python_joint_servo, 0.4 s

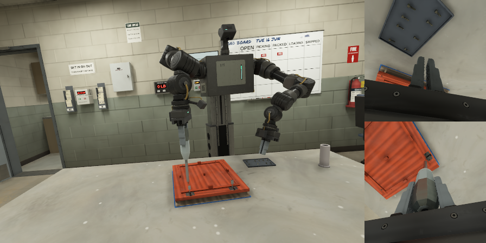R joints 98 33 -128 50 -66 26 47, 638 -468 251, 0 1 -100, 89 -46 0, 34. L joints 63 11 -93 83 -56 -20 73, 486 -23 82, 6 -36 -93, 98 20 -2, 6. Torso joints 846. Base. Camera 1255 -586 428, -97 18 -16, 20 98 -9
right.servo_j([1.705, 0.576, -2.235, 0.871, -1.160, 0.462, 0.828])
right.gripper.move(0.034)
left.servo_j([1.101, 0.187, -1.624, 1.441, -0.974, -0.342, 1.278])
left.gripper.move(0.006)
torso.move(0.846)
base.move(0.000, 0.000, 0.000)

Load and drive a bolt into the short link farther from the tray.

right.servo_j([1.716, 0.584, -2.229, 0.890, -1.163, 0.450, 0.835])
right.gripper.move(0.024)
left.servo_j([1.133, 0.049, -1.609, 1.302, -1.282, -0.389, 2.126])
left.gripper.move(0.008)
torso.move(0.844)
